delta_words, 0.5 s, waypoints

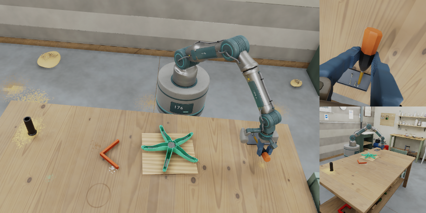R 600 1218 922, 9 99 -6, -99 9 -4, 31. Base. Camera 1283, 4 70 71, 100 -6 0

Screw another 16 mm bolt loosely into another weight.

R right 3 down 6 near 1 ccw 1 tipright 1 close 9 B500500500
